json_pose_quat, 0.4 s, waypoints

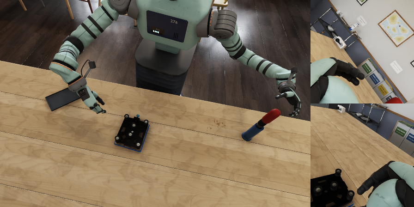R 545 -117 937, -27 35 -90, 79 61 0, 14, tips 13 21 105, 13 58 106, 6 36 62. L 286 581 972, 78 -61 13, -62 -78 10, 70, tips 13 2 105, 18 -81 105, 3 -80 106. Base. Camera 846 158 1554, -53 -12 -84, -32 94 7
{"right": {"position": [0.545, -0.117, 0.937], "rotation": [0.201, -0.432, -0.874, -0.100], "gripper": 0.014, "thumb": [0.013, 0.021, 0.105], "index": [0.013, 0.058, 0.106], "middle": [0.006, 0.036, 0.062]}, "left": {"position": [0.286, 0.581, 0.972], "rotation": [0.279, 0.633, -0.183, 0.698], "gripper": 0.070, "thumb": [0.013, 0.002, 0.105], "index": [0.018, -0.081, 0.105], "middle": [0.003, -0.080, 0.106]}, "base": [0.000, 0.000, 0.000]}

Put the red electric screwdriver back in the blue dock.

{"right": {"index": [0.012, 0.058, 0.106], "middle": [0.005, 0.036, 0.062]}, "left": {"position": [0.282, 0.584, 0.973], "rotation": [0.281, 0.636, -0.180, 0.695], "thumb": [0.013, 0.003, 0.105], "index": [0.018, -0.080, 0.105]}}
